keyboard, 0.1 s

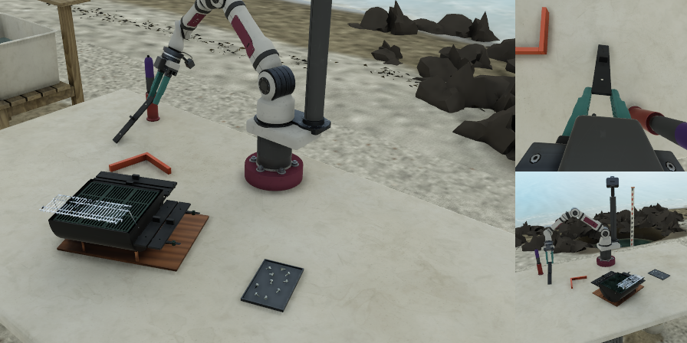R -331 721 1781, -40 87 -29, -58 0 82, 30. Camera 839, 1 49 87, 100 -1 0

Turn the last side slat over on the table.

> d8 f19 w6 i3 l5 x30
